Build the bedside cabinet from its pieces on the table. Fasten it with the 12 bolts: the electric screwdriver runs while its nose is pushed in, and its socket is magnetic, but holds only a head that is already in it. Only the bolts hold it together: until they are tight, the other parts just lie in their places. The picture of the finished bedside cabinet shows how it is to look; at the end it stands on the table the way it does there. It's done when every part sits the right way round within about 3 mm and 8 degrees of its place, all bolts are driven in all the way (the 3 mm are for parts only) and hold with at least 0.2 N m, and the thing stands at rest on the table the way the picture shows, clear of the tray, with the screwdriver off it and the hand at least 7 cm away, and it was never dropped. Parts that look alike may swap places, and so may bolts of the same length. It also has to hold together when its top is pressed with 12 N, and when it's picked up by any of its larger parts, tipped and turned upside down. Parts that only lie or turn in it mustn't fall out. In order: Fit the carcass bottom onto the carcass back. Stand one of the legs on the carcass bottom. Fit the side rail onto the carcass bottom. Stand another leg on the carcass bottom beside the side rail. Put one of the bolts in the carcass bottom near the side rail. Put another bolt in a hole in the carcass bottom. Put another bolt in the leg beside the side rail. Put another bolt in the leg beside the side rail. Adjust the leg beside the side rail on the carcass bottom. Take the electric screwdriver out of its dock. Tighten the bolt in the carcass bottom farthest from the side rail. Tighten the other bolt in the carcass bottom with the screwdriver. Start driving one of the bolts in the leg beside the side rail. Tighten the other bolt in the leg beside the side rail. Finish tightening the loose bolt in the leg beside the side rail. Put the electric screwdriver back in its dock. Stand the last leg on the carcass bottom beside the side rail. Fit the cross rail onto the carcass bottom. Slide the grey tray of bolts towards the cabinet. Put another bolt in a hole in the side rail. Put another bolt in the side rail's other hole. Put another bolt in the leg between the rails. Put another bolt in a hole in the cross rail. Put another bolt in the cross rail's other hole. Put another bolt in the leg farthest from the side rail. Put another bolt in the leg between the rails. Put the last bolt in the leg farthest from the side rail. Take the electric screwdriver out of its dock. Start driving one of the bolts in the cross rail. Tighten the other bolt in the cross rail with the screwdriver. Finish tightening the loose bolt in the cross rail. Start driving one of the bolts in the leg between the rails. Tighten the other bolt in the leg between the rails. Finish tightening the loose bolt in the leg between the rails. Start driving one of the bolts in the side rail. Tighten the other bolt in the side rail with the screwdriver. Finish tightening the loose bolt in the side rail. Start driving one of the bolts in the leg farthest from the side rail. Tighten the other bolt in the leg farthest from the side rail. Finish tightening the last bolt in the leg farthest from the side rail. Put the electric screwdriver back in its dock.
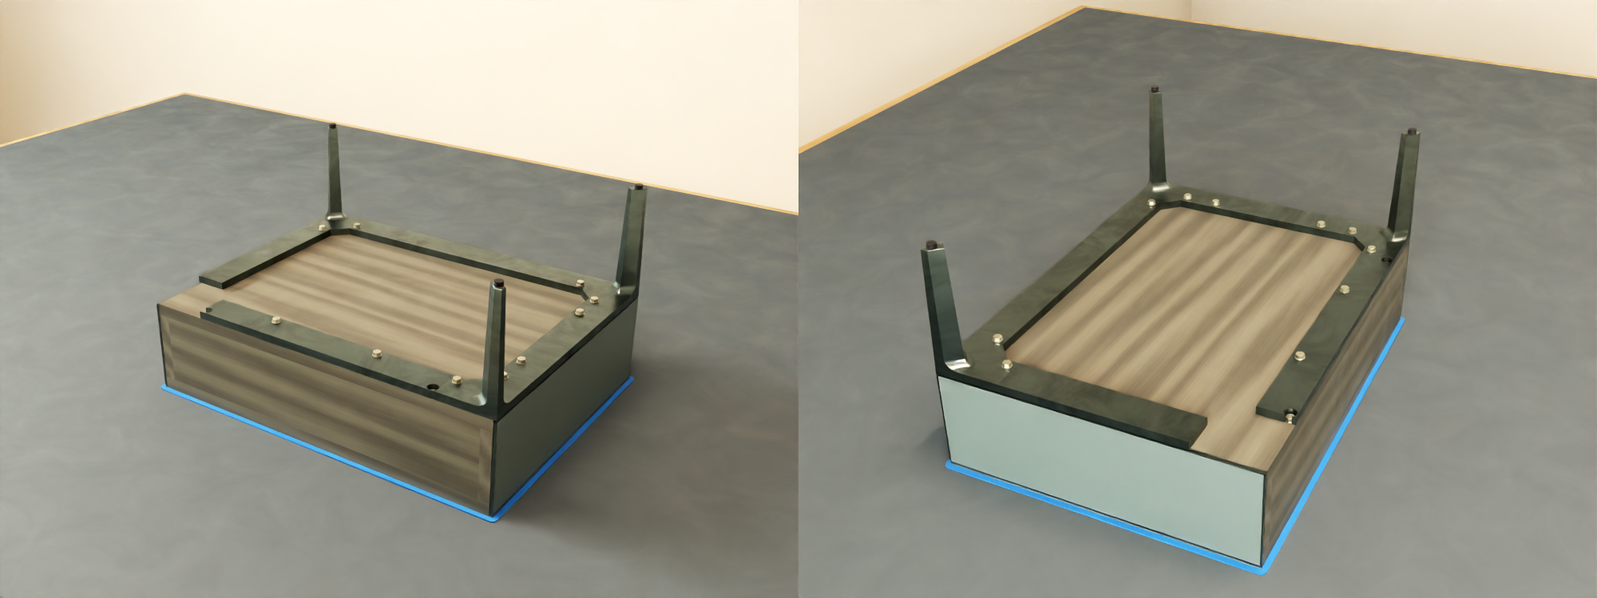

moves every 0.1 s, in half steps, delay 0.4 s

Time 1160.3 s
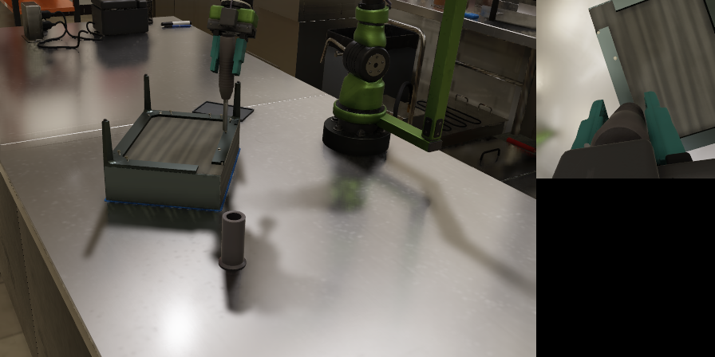C526 R484596563489590457403499523037e560521610

hold
R504512499
R501512496
R501512494
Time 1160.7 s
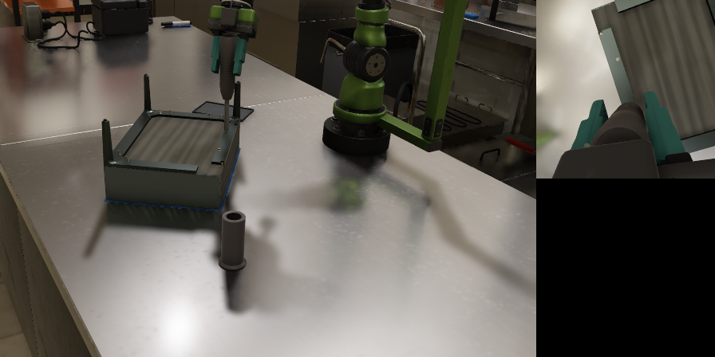C526 R484596562489589456403499523037e560521610

R502512498
R508512499
R508512499
R504512501
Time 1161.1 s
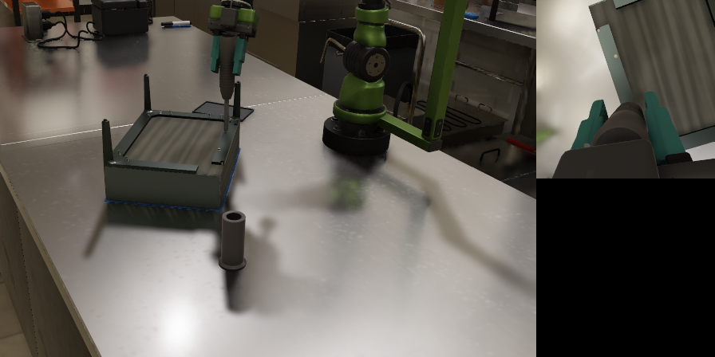C526 R484596562490590457403500523037e560521610

R499512506
R499512506
R502512500
hold
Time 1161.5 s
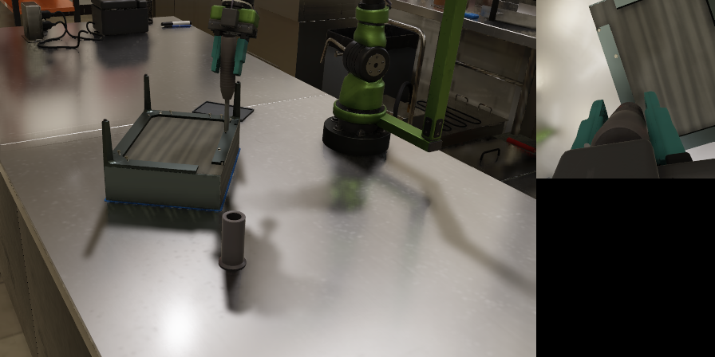C526 R485596562489590457403499523037e561521610

R501512494
hold
hold
hold
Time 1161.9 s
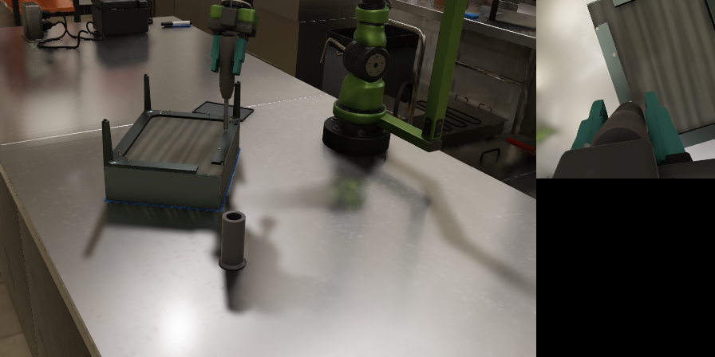C526 R484596563490590458403500523036e560521610

hold
hold
hold
R500512502
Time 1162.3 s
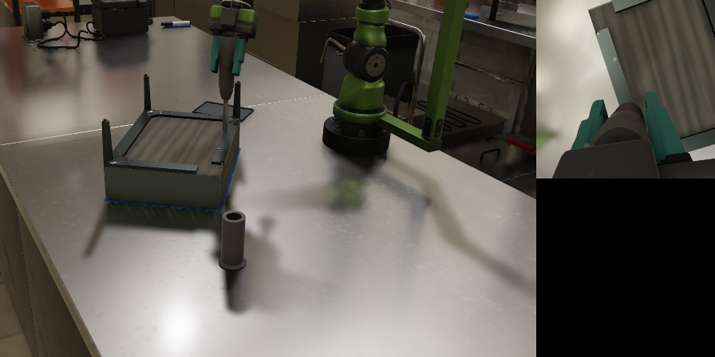C526 R484596562488589456403498523037e561521610

R500514500
hold
R507512493
R509512495
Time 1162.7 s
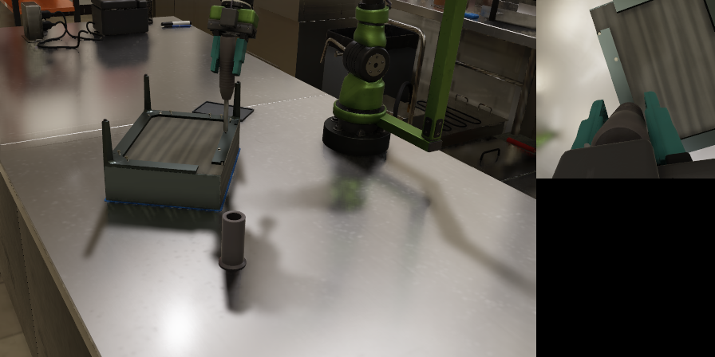C526 R484596562488589456403499523037e561521610

R508512501
R507512507
R507512507
R502512502
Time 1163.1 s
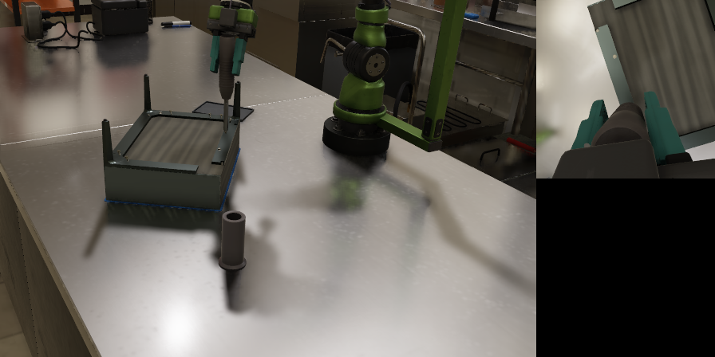C526 R484596562490590458403499523037e560521610

R493512503
R496512501
hold
R507512495
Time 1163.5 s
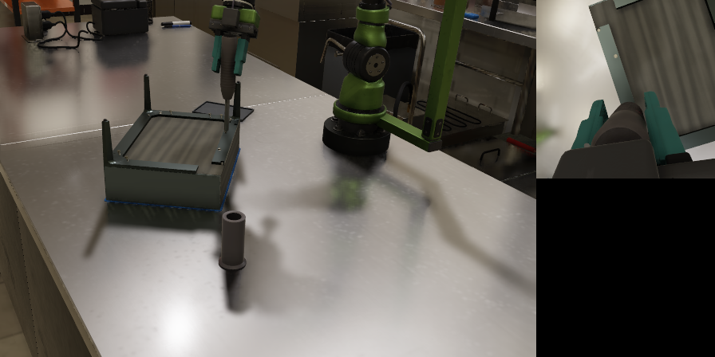C526 R485596563489590457403499523037e561521610

hold
hold
hold
R504512501
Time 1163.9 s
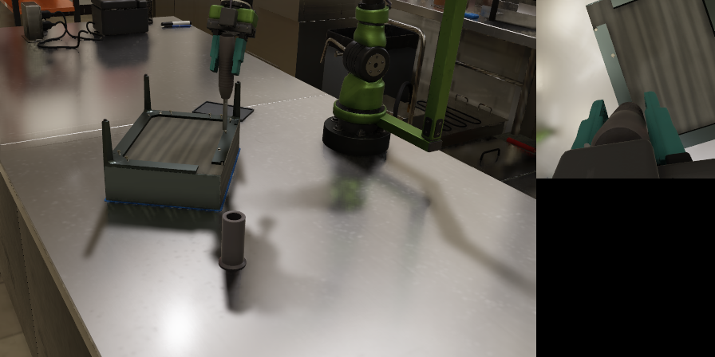C526 R484596563489590458403499523037e560521610

hold
hold
R500510500
R502506502
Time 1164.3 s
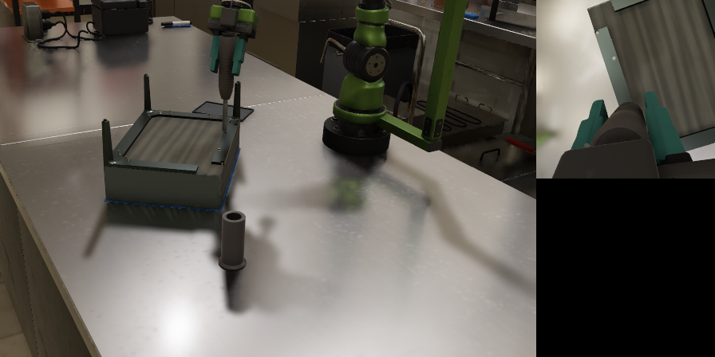C526 R483596563488589457403498523037e561521610

R504498501
R504490499
R500488500
R500482500
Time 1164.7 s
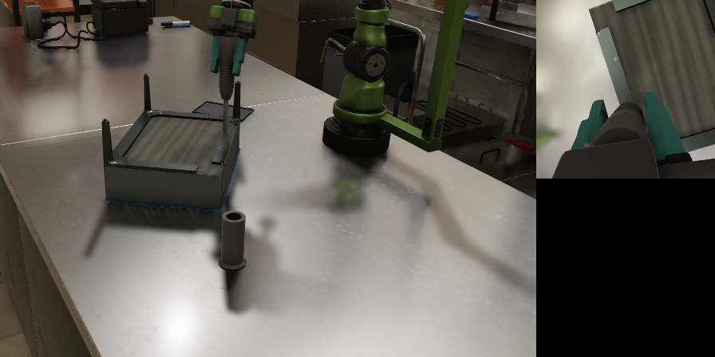C526 R484596562489589456403499523037e561521610

R500482500
R500488500
R500494500
hold
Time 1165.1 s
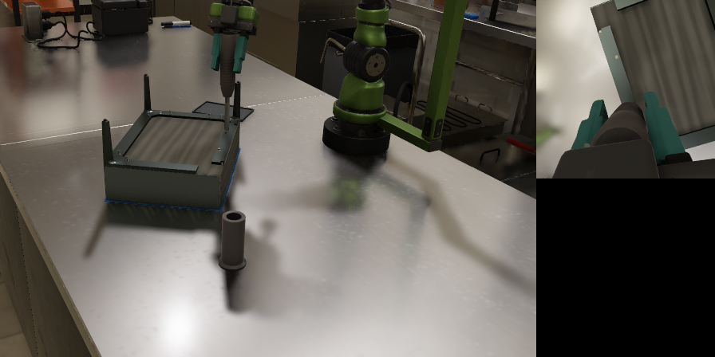C526 R484595563490590457403500523037e561521610

hold
hold
hold
hold
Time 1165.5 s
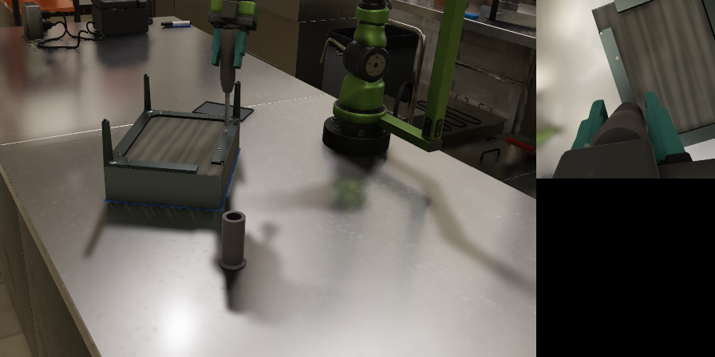C526 R484593563490590457403500523037e561521611

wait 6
R500500500
R498506498
R498510498
R500510500
R500508500
R500506500
R502506500
R500506502
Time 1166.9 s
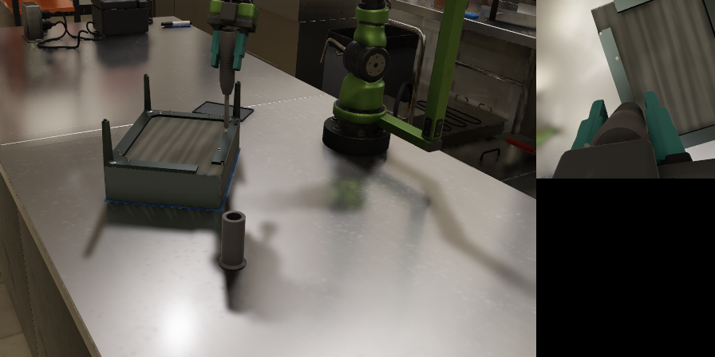C526 R484594562490590457403500523037e561521610

R500508502
R500510502
hold
R502508500
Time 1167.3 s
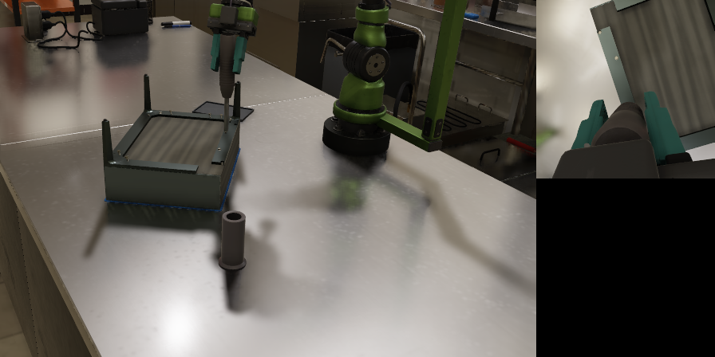C526 R484595562489590457403499523037e560521610

R502510500
hold
R504510499
hold
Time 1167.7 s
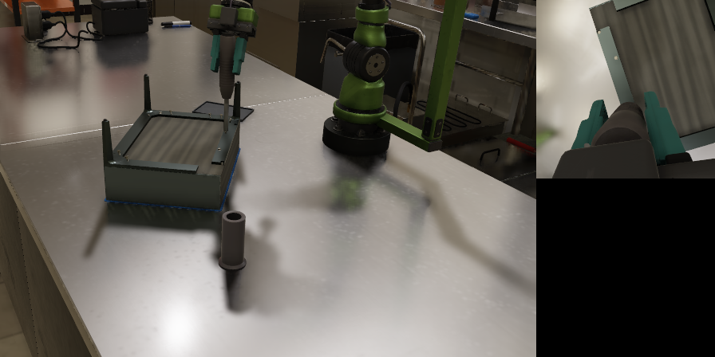C526 R484596562489590457403499523037e560521610

hold
hold
hold
hold
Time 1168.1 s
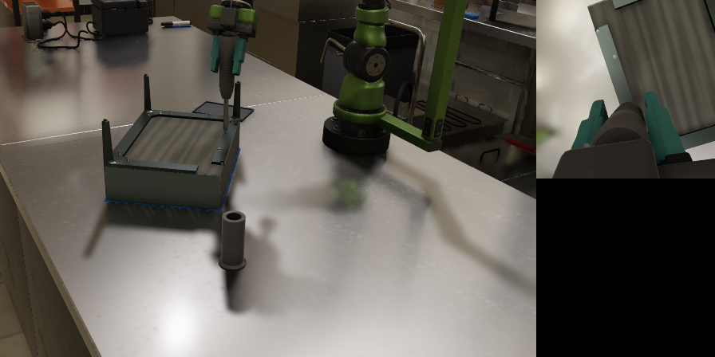C526 R484596562489590458403499523037e560521610

hold
R500510498
R500512502
R504512503
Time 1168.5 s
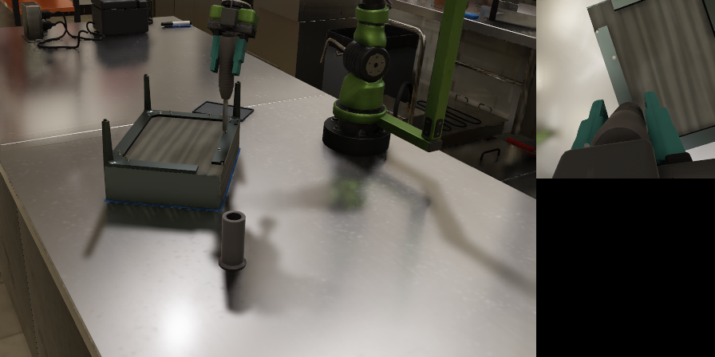C526 R484596563488590458403498523037e561521610

hold
hold
hold
hold
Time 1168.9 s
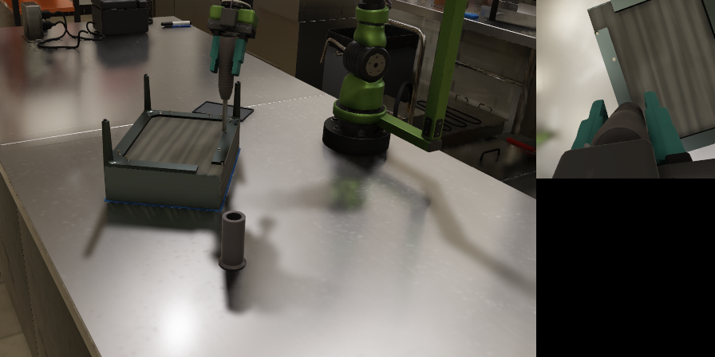C526 R483596562488589457403498523037e561521610

hold
hold
hold
hold
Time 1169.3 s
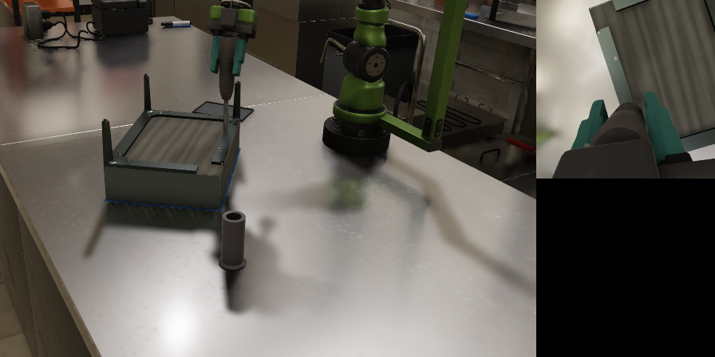C526 R484596562488589457403499523037e560521610

hold
R504512499
hold
hold
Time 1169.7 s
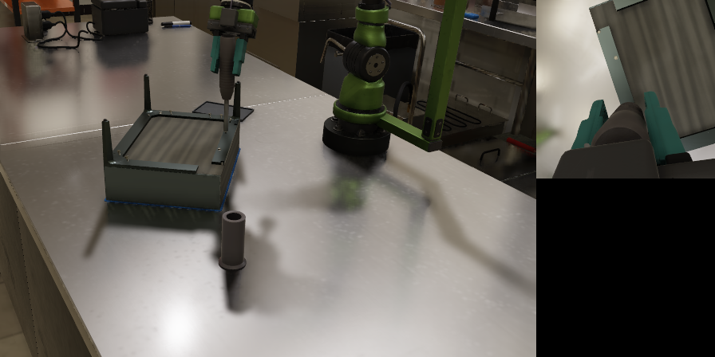C526 R484596562489589457403499523037e560521610

hold
hold
hold
hold
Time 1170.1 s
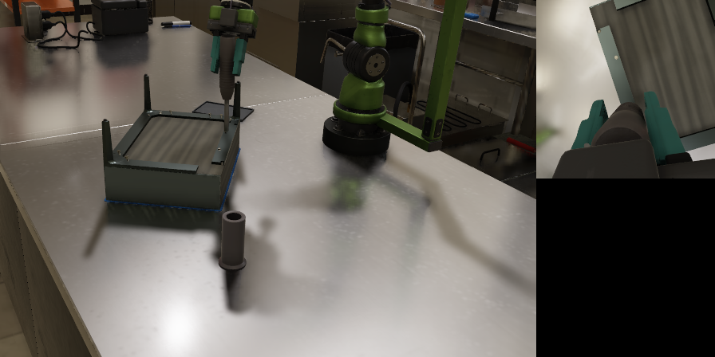C526 R484596562489590457403500523037e560521610

hold
R500506498
R500508498
hold
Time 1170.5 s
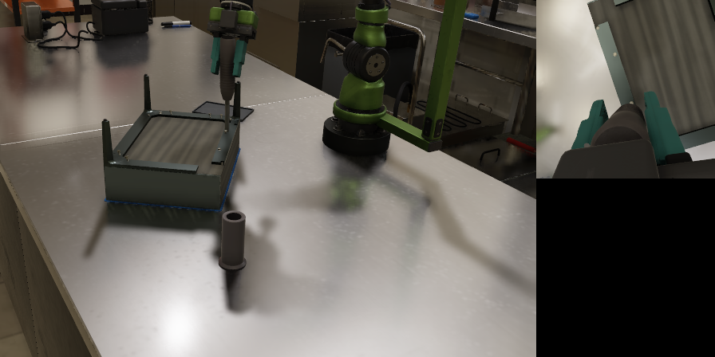C526 R484597563490591459403500523037e560521610

R498508498
hold
R496510501
R497508504
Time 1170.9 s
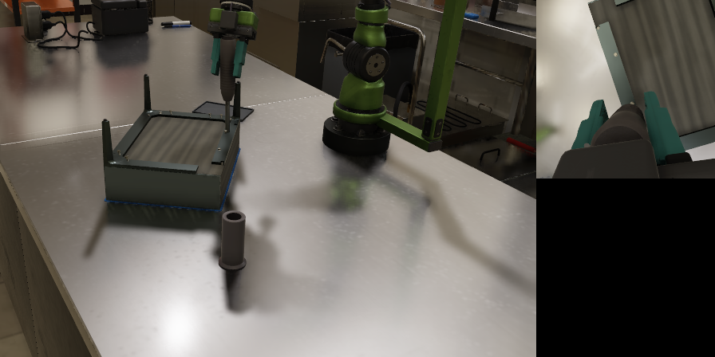C526 R484598563490590458403500523037e560521610

hold
R497510504
hold
hold
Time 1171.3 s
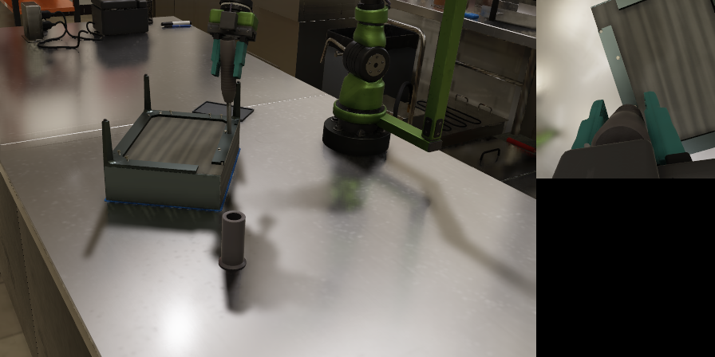C526 R484598562491589456403501523037e559521610

R499512506
hold
hold
hold
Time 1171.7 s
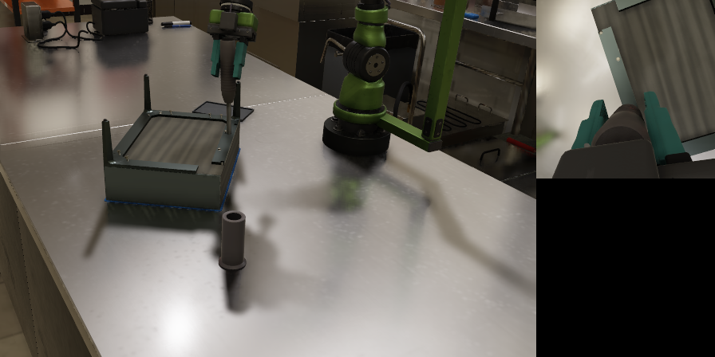C526 R484598562490589455403501523037e559521610

hold
hold
R499514506
hold
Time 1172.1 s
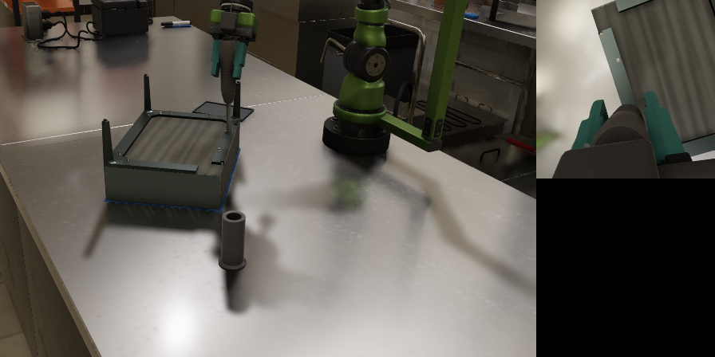C526 R484598561490589455403501523037e560521610

hold
R501514508
hold
hold
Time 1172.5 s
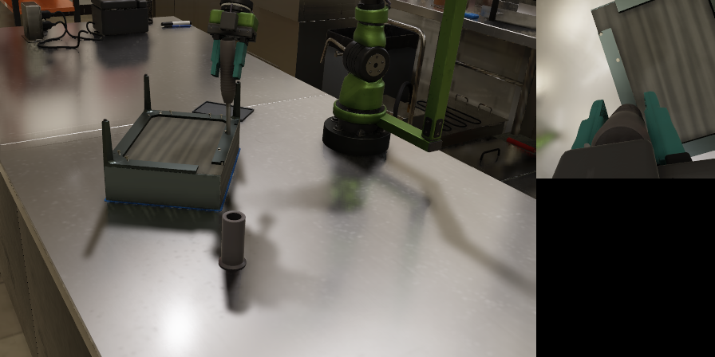C526 R484598561490589455403501523037e560521610

hold
hold
hold
hold
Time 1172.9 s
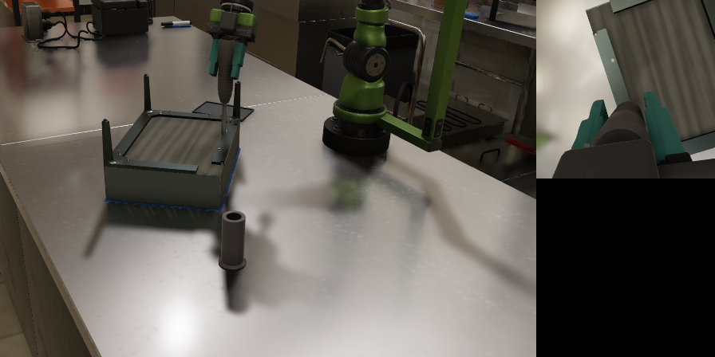C526 R483598562487589456403497523037e560521610

hold
hold
hold
hold
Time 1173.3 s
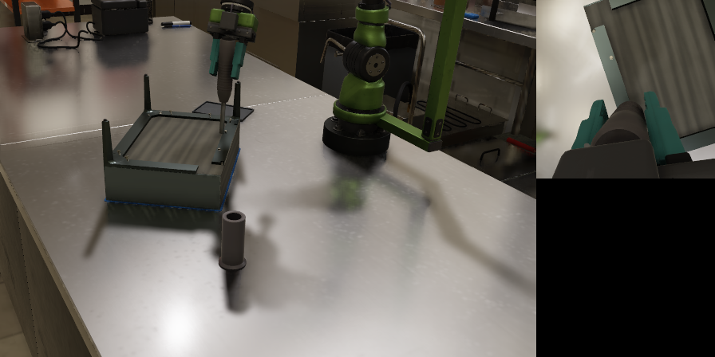C526 R483598563487590458403497523037e560521610

R505514497
hold
hold
hold
